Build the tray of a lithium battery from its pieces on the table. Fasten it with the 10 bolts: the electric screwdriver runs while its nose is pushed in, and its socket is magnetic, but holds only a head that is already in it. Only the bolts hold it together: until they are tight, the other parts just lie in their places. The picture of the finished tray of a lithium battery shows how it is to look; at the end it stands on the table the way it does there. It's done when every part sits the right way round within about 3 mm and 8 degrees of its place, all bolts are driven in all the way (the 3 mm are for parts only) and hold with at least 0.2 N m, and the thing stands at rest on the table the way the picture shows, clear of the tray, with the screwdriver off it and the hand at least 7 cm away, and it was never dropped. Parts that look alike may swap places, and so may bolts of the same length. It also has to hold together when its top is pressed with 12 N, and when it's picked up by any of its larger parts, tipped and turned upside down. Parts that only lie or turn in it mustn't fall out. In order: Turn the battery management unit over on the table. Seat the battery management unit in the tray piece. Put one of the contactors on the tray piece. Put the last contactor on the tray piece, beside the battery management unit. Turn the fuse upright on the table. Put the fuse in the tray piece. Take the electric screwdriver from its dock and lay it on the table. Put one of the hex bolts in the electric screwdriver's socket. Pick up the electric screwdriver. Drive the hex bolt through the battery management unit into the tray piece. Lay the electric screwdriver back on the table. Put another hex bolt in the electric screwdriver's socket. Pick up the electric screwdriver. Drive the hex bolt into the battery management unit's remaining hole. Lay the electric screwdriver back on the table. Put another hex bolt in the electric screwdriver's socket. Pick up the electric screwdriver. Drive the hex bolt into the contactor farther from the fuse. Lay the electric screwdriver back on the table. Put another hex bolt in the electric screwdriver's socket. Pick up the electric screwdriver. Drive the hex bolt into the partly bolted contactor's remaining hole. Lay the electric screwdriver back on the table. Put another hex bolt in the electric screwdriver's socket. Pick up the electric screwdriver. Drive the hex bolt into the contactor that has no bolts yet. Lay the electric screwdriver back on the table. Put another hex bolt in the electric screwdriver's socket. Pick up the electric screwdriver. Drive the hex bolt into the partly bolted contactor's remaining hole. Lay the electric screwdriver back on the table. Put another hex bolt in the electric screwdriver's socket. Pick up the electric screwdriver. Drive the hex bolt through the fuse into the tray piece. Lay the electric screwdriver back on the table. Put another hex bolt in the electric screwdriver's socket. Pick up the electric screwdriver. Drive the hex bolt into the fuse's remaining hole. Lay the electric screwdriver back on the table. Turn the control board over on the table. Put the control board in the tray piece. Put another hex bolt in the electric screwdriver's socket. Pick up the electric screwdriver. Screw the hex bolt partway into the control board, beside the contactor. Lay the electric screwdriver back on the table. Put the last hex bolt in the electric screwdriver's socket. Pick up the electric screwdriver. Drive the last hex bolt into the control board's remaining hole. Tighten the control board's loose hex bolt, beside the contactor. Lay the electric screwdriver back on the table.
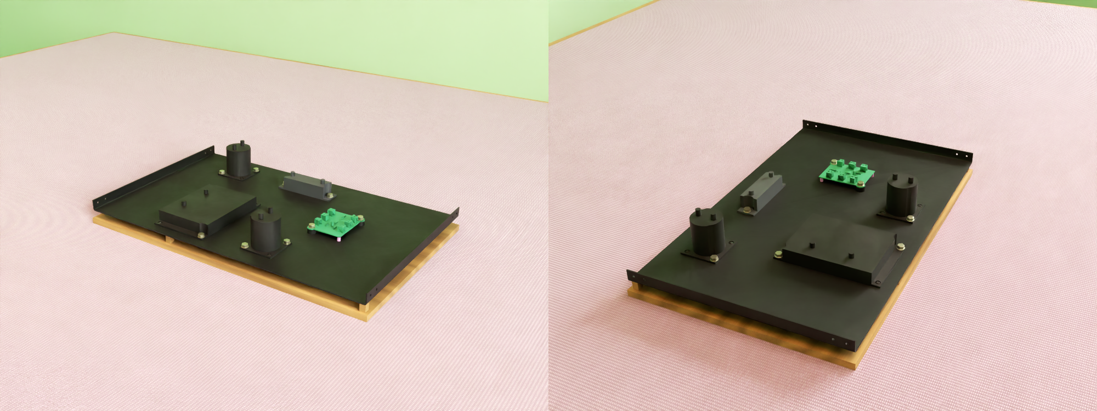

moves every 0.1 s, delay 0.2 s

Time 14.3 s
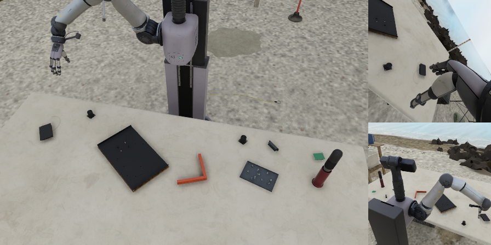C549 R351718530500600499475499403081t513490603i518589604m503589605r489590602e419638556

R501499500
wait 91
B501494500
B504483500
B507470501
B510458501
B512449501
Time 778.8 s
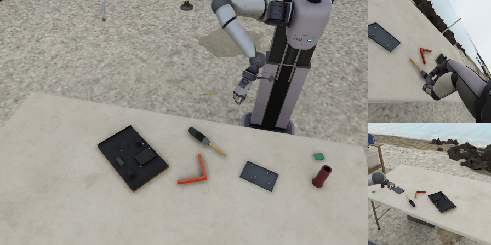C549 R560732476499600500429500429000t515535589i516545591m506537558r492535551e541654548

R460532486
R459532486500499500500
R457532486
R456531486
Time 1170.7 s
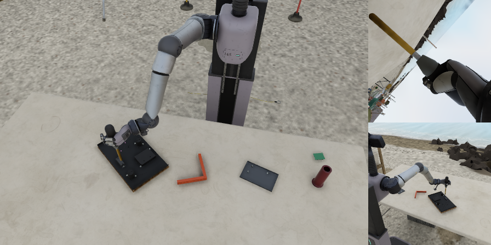C549 R418724425404517522478498403000t513537601i518541603m504538601r490539599e487657479

hold
hold
hold
hold
hold
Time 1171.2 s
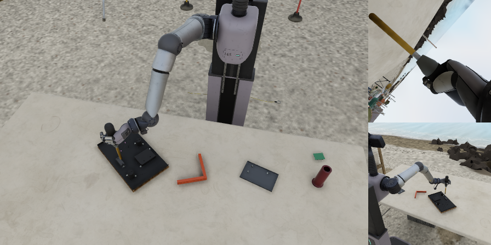C549 R418724425404517522477498403000t513537601i518542604m504538601r491537598e487656479

Rr500499499
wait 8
R502495501
R502492501
R502491501
hold
Rr500499499
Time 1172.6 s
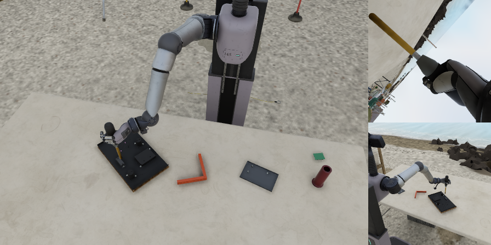C549 R418722425404517522477498403000t513537601i518542604m504538601r491537598e487655479

hold
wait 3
B498500500
B488501501
B472503502
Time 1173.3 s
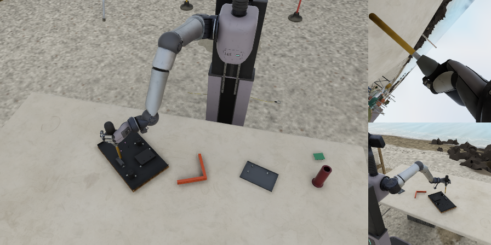C549 R418722425404517522477498403000t513537601i518542604m504538601r491537597e487655479

Rt506522489 B459505502
B455505502
B460504502
B472503502
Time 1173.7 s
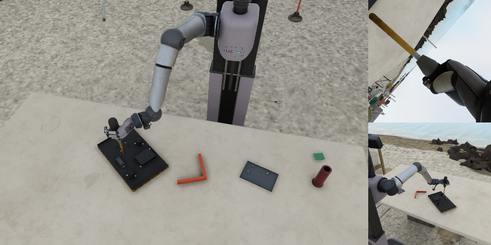C549 R423722437404517521478498402000t513537601i518542604m504538601r491537597e493654494

hold
hold
hold
hold
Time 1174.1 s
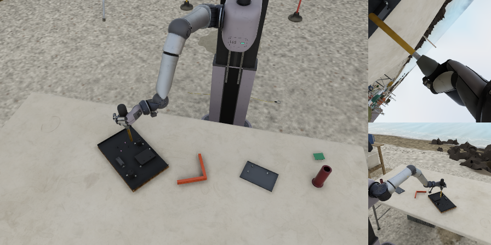C549 R427721447404517521478498402000t513537601i518542604m504538601r491537597e495655500

hold
hold
hold
hold
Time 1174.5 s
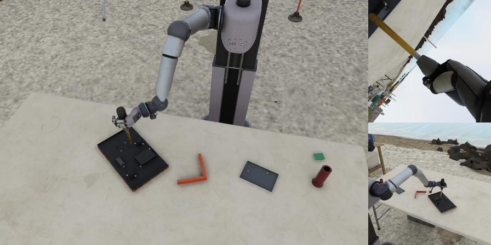C549 R427722445404517521478498402000t513537601i518542604m504538601r491537597e495655500

hold
hold
hold
hold
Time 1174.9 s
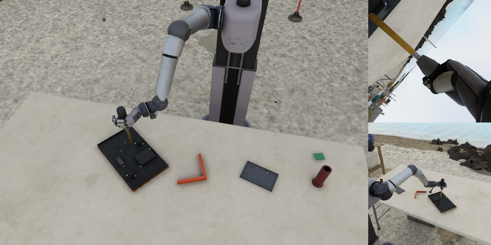C549 R427722445404517521478498402000t513537601i518542604m504538601r491537597e495655500

hold
hold
R510498503499501497500
R528497506498503491500
R545497508496505485500
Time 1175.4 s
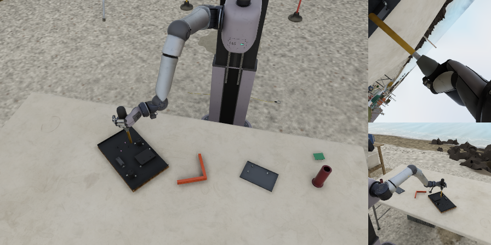C549 R427722445404518521478498402000t513537601i518542604m504538601r491537597e496654500

R555496510495507482500
R559496511495508481500r500499499
R560497512495507481500
R561499513494507481500
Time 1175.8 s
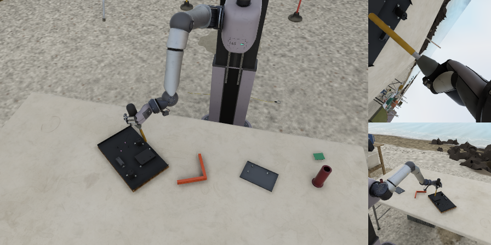C549 R444722448411536526471498404000t513537601i518542604m504538601r491537597e499645502

R562499513494508481500
R561498512493508481500e504482509
R560497512493508481500
R558497511492507481500
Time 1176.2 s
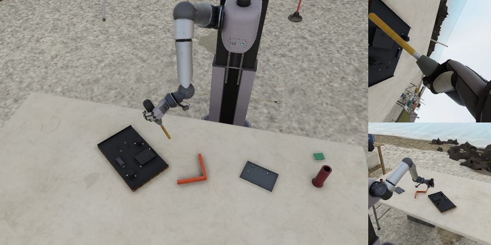C549 R462723452421554529464499407000t513537601i518542604m504538601r491536596e502639504

R556499510492508481500
R554503510491508481500
R550510510490509479500
R546518510488509478500
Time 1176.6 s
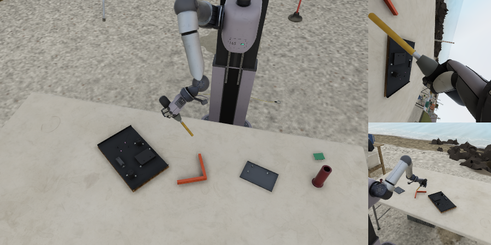C549 R484724456440575529455499411000t513537601i518542604m504538601r491536596e503633508

R542527510487510476500
R540534511485510475500
R538539510484511475500e484523494
R538540510483511475500
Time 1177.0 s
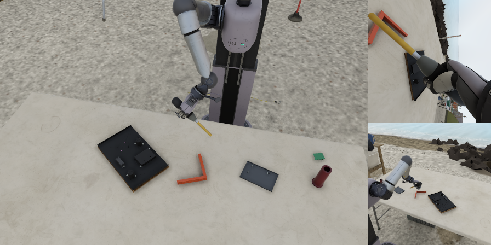C549 R500734459466591522445499417000t513537601i518542604m504538601r491536596e500635507

R536541510483511476500
R534541511484509479500
R529542510485508482500
R523541508488506487500
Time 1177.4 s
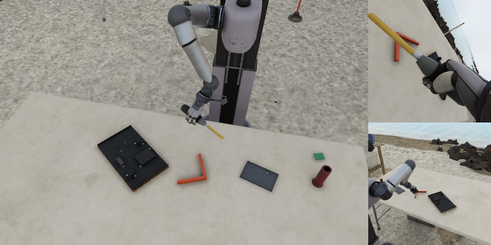C549 R513749462494600505435500424000t513537601i518542604m504538601r491536596e495645504

R515541505492504491500
R508540503
R503540502e502538491
R501533502
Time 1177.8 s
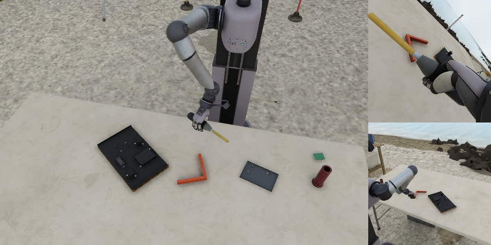C549 R519764463506600494430500428000t513537601i518542604m504538601r491536596e494659500

R500520502
R501507501
Rt507522489
hold
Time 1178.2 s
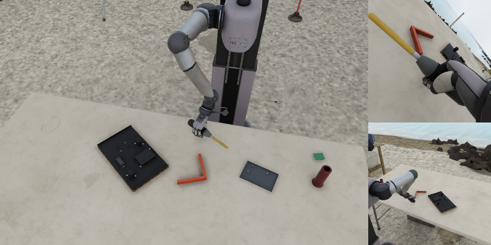C549 R519773463506600494430500428000t513537601i518542604m504538601r491536596e495667498

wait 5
R501500501
R501502500
R501504500
R501505500
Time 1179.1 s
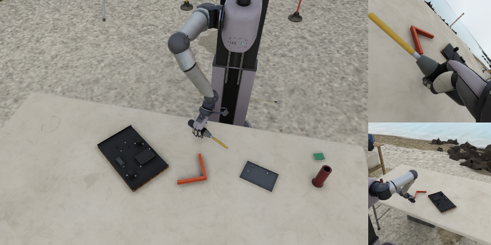C549 R519774463506600494430500428000t513537601i518542604m504538601r491536596e495668498

R501505500
R501505500
R501505501r500501500
R501504501
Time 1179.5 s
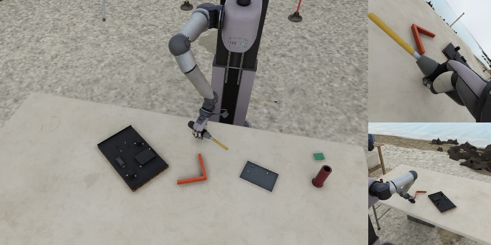C549 R519776463506600494430500428000t513537601i518542604m504538601r491536596e496670498

R501504501
R501504502
R501505502
R501505501
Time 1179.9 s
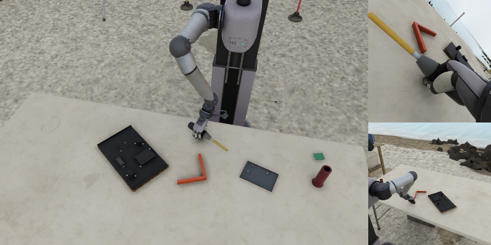C549 R519779463506600494430500428000t513537601i518542604m504538601r491537596e496672497

R501505500
R501498501
Ri498479487
hold
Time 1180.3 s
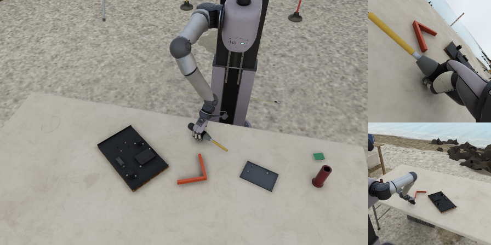C549 R519779463506600493430499428000t512537601i518541603m504538601r491537596e496672497

hold
hold
hold
hold
R501499500t505514494i499487493m500498499
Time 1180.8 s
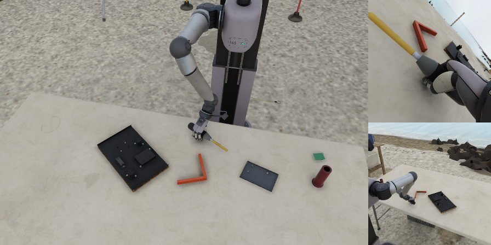C549 R519779463506600494430500428000t512537601i518541603m504538601r491537596e496672497

Rt501502499i500498499m500499500
Rt500499500i500501500m500501500r500501500
Rt500498500i501502500m500503500r500503500
Rt500498500i500503500m500505500r500504501
hold
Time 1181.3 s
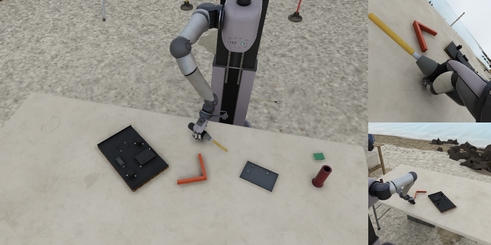C549 R519779463506600494430500428000t513535602i518543603m504539601r491538596e496672497

hold
Rt500499500i500502501
Rt500495501i500506501m500506502r499506502
Rt500492502i500509502m500508503r499509503
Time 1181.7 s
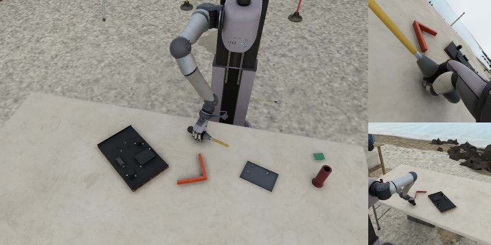C549 R519779463506600494430500428000t512533602i518545603m504543601r491542597e496672497

Rt500490502i500511502m500508503r499510504
Rt500491502i500509502m500506502r499508503
Rt500491501i500509501m500508502r500506502
Rt500493501i500507501m500508502r500504501
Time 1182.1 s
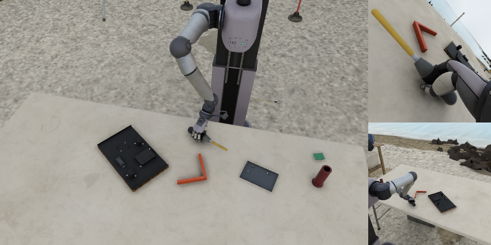C549 R519779463506600493430500428016t513523604i518554605m504550604r489553602e496672497

Rt500494501i500507501m500509502r500503500
Rm500508502
Rt500495500i500504500m500510502r500503500
Rt500497500i500502500m500509502
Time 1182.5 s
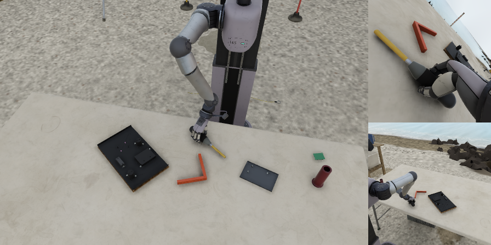C549 R519779463506600493430500428029t513517605i518562606m504556605r489557602e496672497

Rt500495499i500500499m500512501r500504500
Rt500500499i500498499
Rt500501500i500500499m499513501r500505500
Ri500501500
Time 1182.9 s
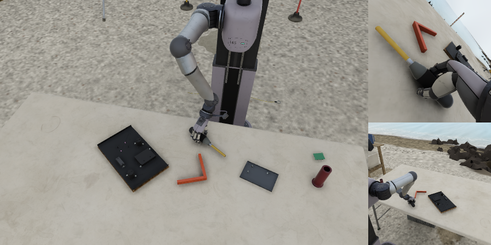C549 R519779463506600493430500428037t512513604i518562605m504563605r489561602e496672497

Rt500498500i500505500m499512501r500505500
Rt500498500m500510501r500504500
Ri500503500
Rm500505501
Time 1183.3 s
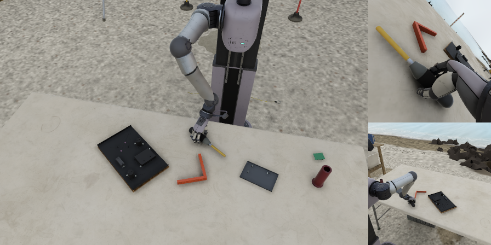C549 R519779463506600493430499428043t512513604i518566605m503570605r489566602e496672497

hold
Rm500502501
Rm500501502
hold
Rm500500502
Rm501500501
Rm501499501
Rt500496500i500504500m501503501r500504500
R501499501501500500500t500495500i500505500m500504501r500505500
R501495501t500496500i500503500r500504500
R501487500502500501500t500494500i500506500m500509500r500506500
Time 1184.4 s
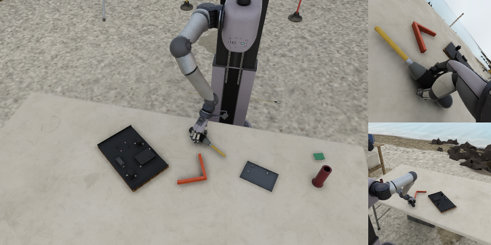C549 R519778463506600493430499428046t512510605i518569605m504570606r489569602e496672497

R501479500503500503500t500495500m500505499
R501470499505500505500m500502499
R502466499506499506500m500498499
R502473498
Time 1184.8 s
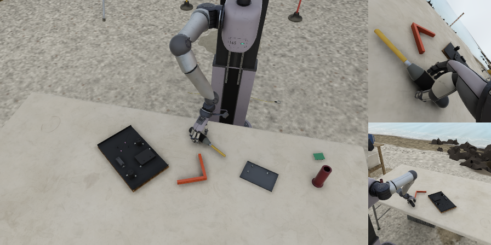C549 R519774463504600496430499428059t512504605i518575605m504578606r489575602e497666497

hold
R501495500501500501500
hold
hold
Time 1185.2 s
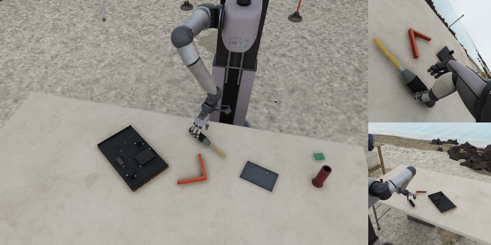C549 R519766463499600500431500428060t512503605i518575605m504576605r489576602e498660497

hold
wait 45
B506505500
B518515501
B530524502
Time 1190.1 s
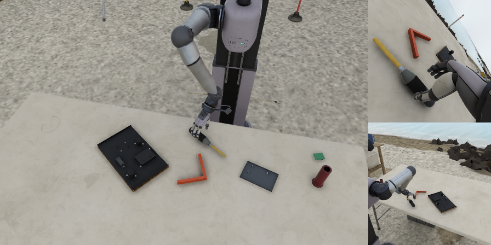C549 R519766463499600501431500428060t512503605i518575605m504576605r489576602e499660496

B537530502
B539531502
B534528502
B525520502
